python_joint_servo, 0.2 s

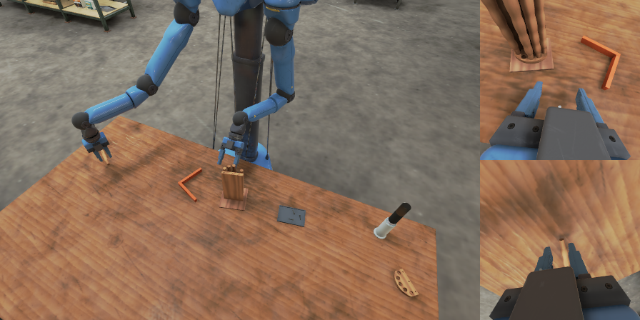R joints 21 43 48 0 -92 -82, 635 -430 823, 1 1 -100, 88 -48 0, 33. L joints -23 -23 121 -19 -57 28, 428 137 820, 73 2 -69, 1 -100 -2, 68. Torso joints 649. Base. Camera 1077 517 1724, -59 -28 -76, -42 91 -1
right.servo_j([0.369, 0.757, 0.844, -0.001, -1.605, -1.439])
right.gripper.move(0.033)
left.servo_j([-0.398, -0.409, 2.120, -0.338, -0.995, 0.483])
left.gripper.move(0.068)
torso.move(0.649)
base.move(0.000, 0.000, 0.000)

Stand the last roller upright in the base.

right.servo_j([0.372, 0.768, 0.772, -0.001, -1.543, -1.443])
left.servo_j([-0.399, -0.408, 2.120, -0.339, -0.996, 0.484])
